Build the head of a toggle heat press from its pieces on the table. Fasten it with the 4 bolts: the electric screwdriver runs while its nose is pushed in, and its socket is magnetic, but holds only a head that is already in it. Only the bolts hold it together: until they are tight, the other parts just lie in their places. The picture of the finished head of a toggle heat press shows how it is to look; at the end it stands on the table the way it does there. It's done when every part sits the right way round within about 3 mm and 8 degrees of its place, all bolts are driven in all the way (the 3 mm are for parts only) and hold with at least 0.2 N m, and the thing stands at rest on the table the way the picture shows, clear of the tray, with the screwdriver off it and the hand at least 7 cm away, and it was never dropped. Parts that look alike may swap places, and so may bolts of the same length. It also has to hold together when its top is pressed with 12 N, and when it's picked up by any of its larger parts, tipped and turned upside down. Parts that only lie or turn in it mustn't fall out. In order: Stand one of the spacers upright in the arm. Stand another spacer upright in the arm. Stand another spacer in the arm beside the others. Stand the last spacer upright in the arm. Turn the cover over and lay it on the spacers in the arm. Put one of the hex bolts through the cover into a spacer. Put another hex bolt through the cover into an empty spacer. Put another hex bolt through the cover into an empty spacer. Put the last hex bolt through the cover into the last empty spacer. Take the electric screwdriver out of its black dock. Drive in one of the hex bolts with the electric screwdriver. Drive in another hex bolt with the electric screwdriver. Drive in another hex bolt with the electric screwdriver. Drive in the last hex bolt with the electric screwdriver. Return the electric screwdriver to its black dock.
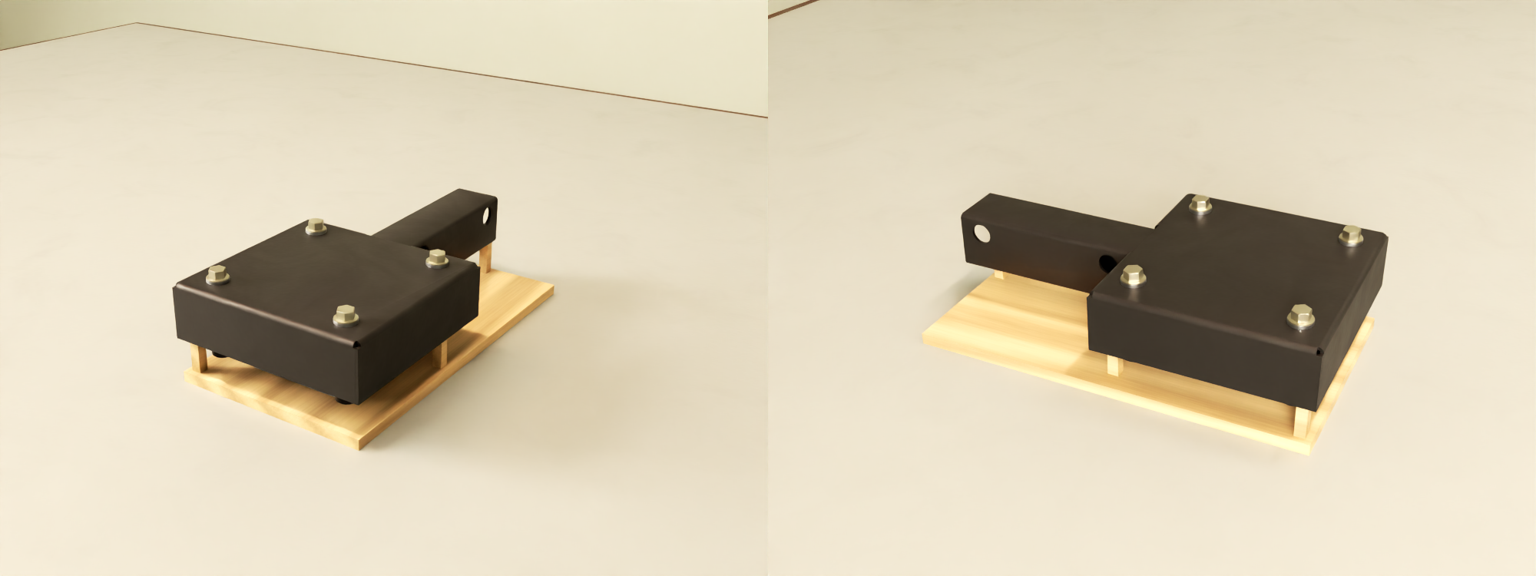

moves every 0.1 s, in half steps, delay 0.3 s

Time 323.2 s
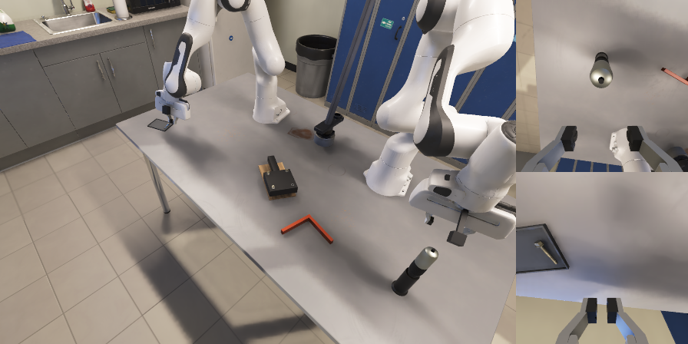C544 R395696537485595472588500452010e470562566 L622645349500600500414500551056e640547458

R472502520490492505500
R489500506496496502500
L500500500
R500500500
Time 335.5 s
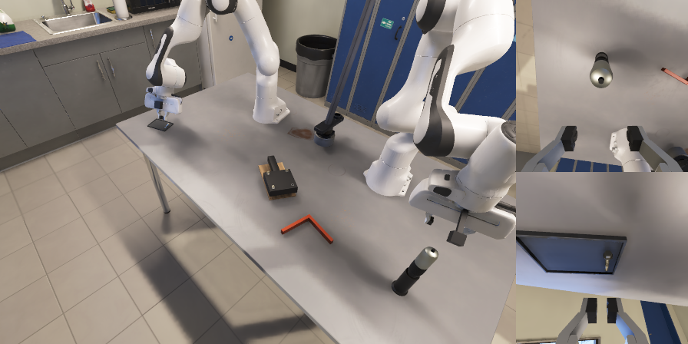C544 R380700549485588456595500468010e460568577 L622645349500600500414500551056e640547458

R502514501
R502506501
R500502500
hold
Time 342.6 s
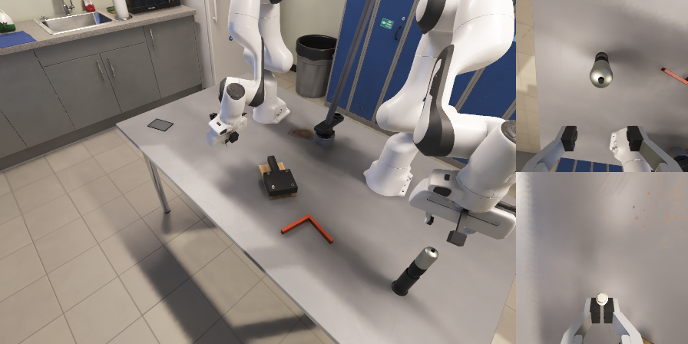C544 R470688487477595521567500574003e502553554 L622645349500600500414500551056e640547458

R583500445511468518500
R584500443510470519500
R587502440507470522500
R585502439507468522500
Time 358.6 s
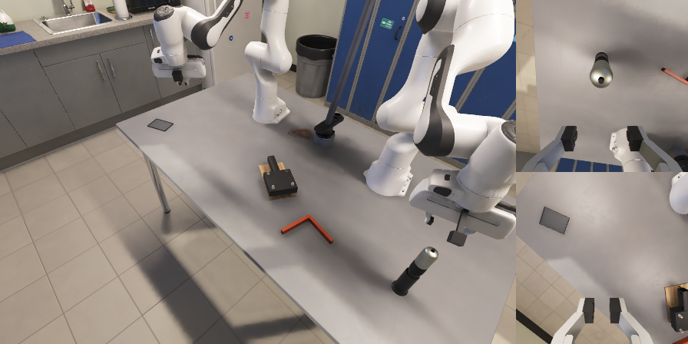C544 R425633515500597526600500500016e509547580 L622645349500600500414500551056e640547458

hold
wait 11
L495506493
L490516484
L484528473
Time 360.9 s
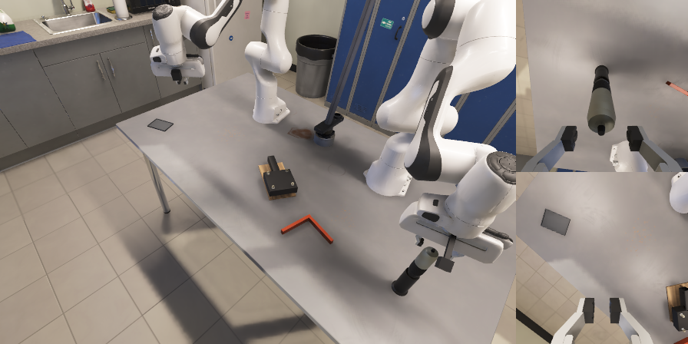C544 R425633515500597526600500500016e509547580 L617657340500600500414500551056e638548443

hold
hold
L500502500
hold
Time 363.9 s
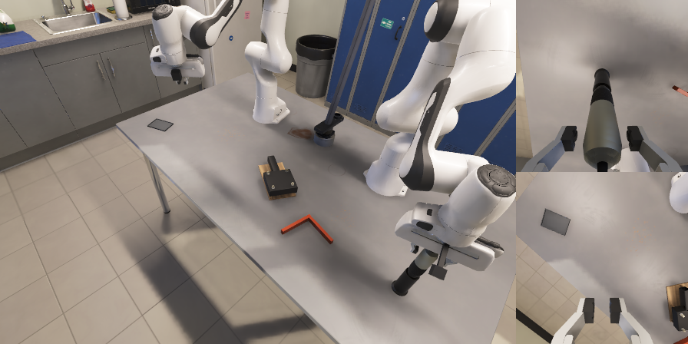C544 R425633515500597526600500500016e509547580 L617664340500600500414500551056e637549437

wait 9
L500490500
L500476503
L499448502
L498424499
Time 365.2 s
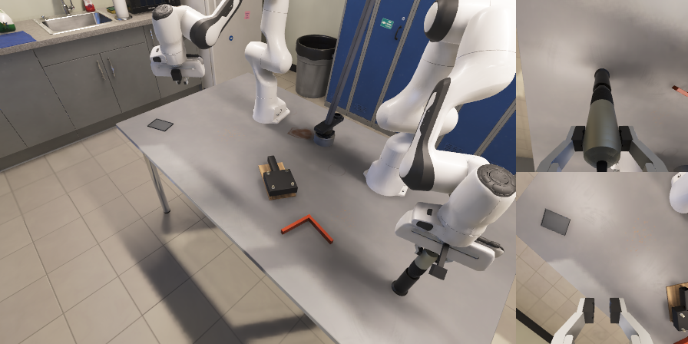C544 R425633515500597526600500500016e509547580 L617664340500600500414500551037e637549437

L501412498
L503410500
L496410502
L488414505
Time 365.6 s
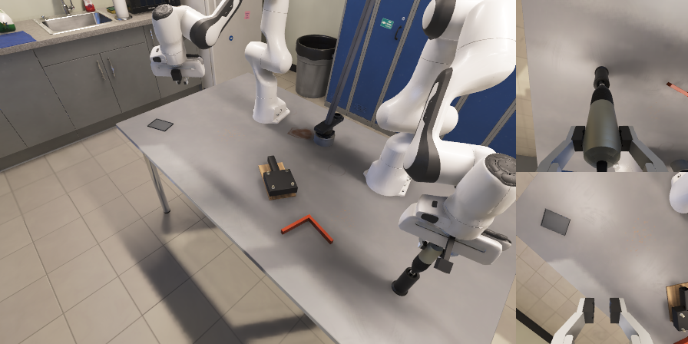C544 R425633515500597526600500500016e509547580 L617655340500600500414500551037e638548443

L463440521500502500500
L432476538500506500500
L410500551500508500500
L403504556500506500500
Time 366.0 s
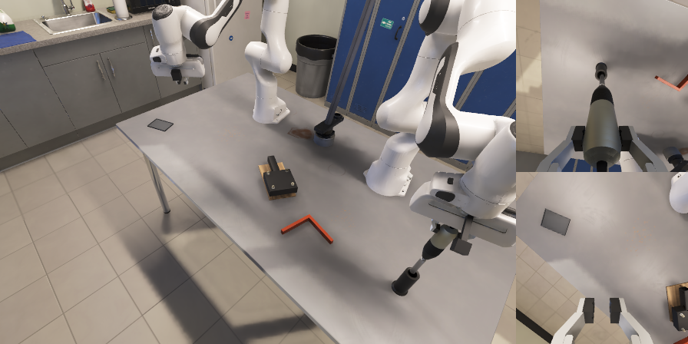C544 R425633515500597526600500500016e509547580 L616637341500600500414500551037e639547452

L403502559500506500500
L403504562500508500500e490502523
L408504563502508501500
L411506565502506501500
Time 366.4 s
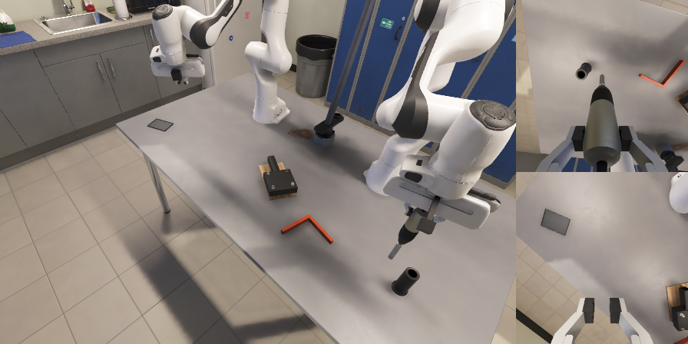C544 R425633515500597526600500500016e509547580 L599635350500600500416500554037e639547458

L412506569500506500500
L414506574500508500500
L420504579500508500500
L426504584502506501500
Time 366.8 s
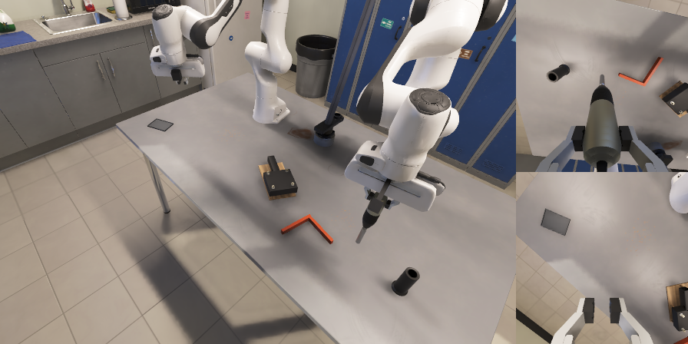C544 R425633515500597526600500500016e509547580 L580636364500600500419500558037e637548463

L432506587502506501500
L436506588500508500500
L439504593500508500500
L444502600502508501500e506506529
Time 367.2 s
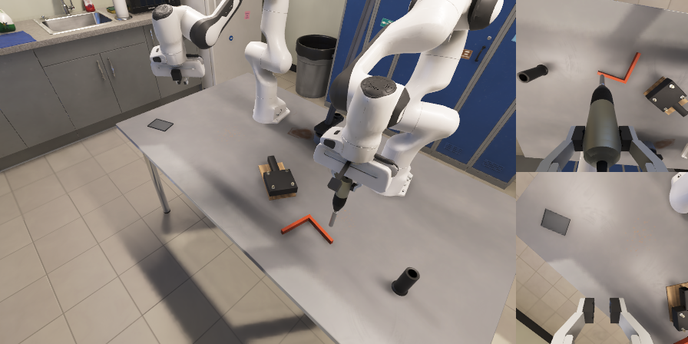C544 R425633515500597526600500500016e509547580 L563638380500600500421500562037e638548466

L456502602502508501500
L464504602500506500500
L471506602500506500500
L473504604500508500500
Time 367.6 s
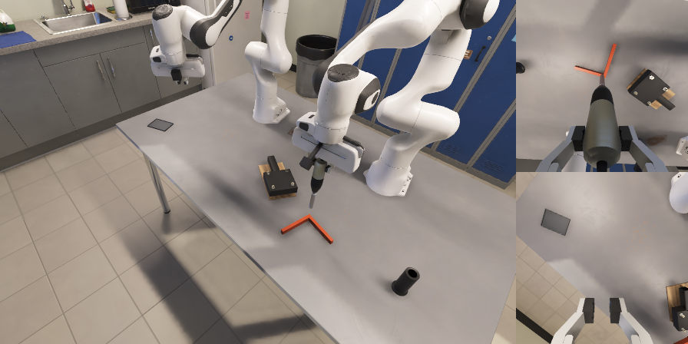C544 R425633515500597526600500500016e509547580 L550640400500600500425500566037e639549471

L474504597502508501500
L476508585
L484516558500504500500
L493520529
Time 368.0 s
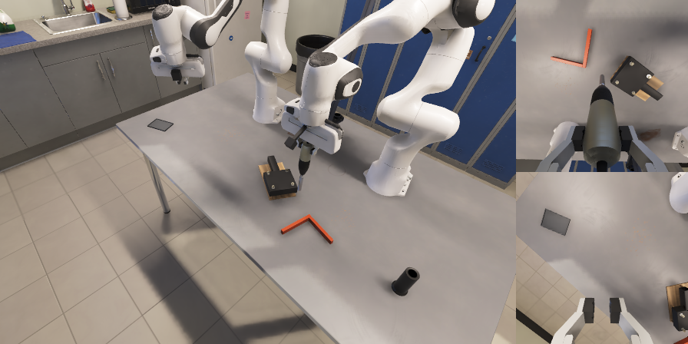C544 R425633515500597526600500500016e509547580 L543641422500600499428501569037e643551477

L499516507
hold
hold
hold
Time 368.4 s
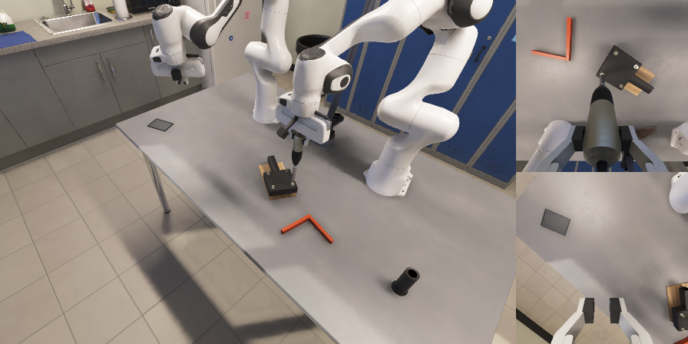C544 R425633515500597526600500500016e509547580 L539644435500600499430501572037e644551478

L501498498
hold
hold
hold
hold
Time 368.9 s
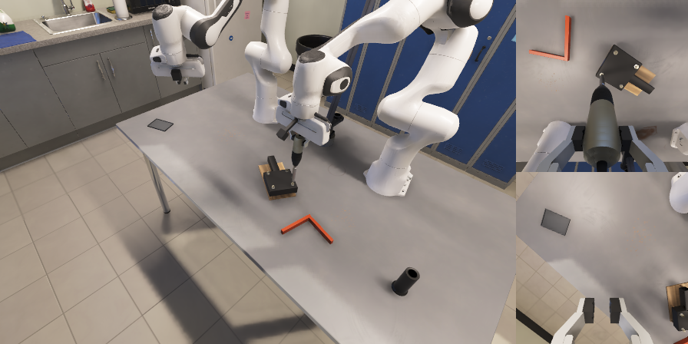C544 R425633515500597526600500500016e509547580 L540645435500600500430500572037e643551478

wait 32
L500500500
L502504501
L502506501
L502504501
L500502500
L500502500
hold
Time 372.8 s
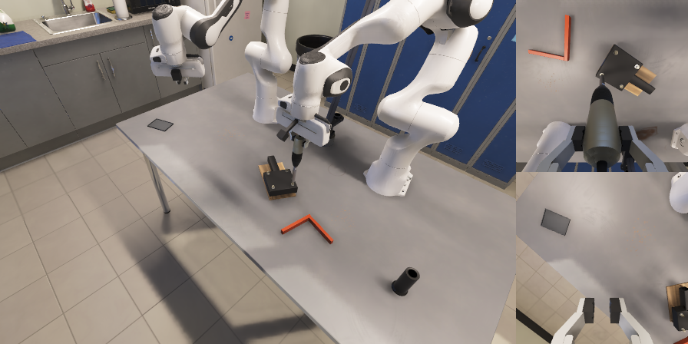C544 R425633515500597526600500500016e509547580 L540646435500600499430500572037e643551478

hold
hold
hold
hold
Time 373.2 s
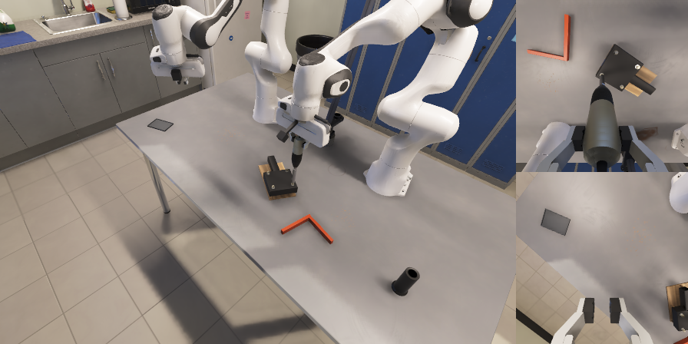C544 R425633515500597526600500500016e509547580 L540647435500600500430500572037e643551478

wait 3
L501502498
L501504498
L500506500
L499504502
L500506500
hold
L500506500
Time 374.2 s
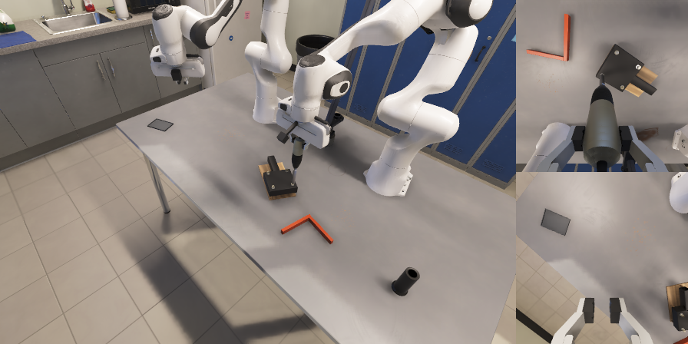C544 R425633515500597526600500500016e509547580 L540648435500600500430500572037e642551477

L500506500
hold
L502506501
L502504501
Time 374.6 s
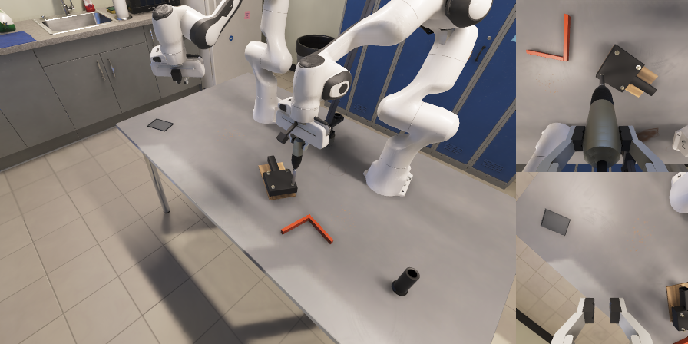C544 R425633515500597526600500500016e509547580 L540649435500600499430500572037e642551477

L502506501
L500506500
hold
hold
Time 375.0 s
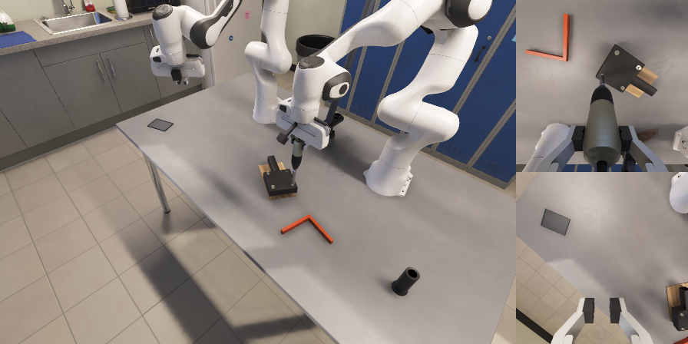C544 R425633515500597526600500500016e509547580 L540649435500600500430500572037e642551477

hold
hold
hold
Le505492470
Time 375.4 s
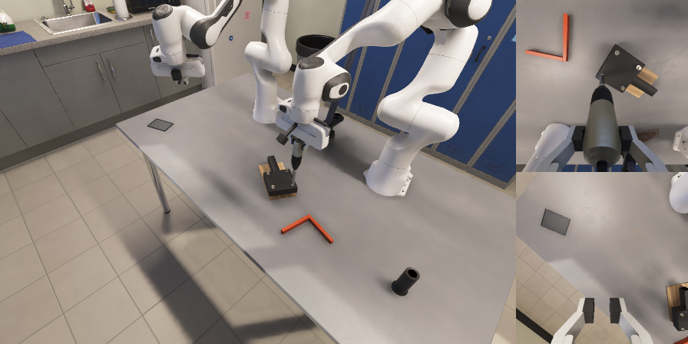C544 R425633515500597526600500500016e509547580 L540650435500600500430500572037e642551476

L502506501
hold
L500506500500500500500
hold
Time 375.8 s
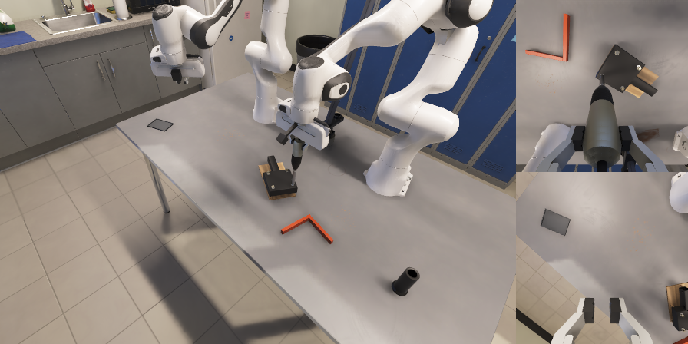C544 R425633515500597526600500500016e509547580 L540649435500600499430500572037e642550474

hold
L502506501
hold
L500508500
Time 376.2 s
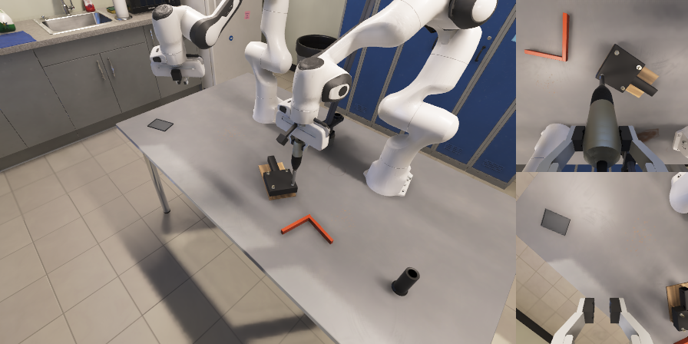C544 R425633515500597526600500500016e509547580 L540650435500600500430500572037e642549473

hold
hold
hold
hold
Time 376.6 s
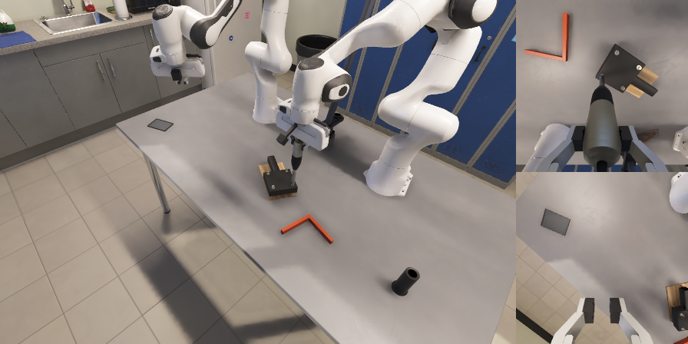C544 R425633515500597526600500500016e509547580 L540650435500600500430500572037e642549472

hold
L502506501
hold
L502508501
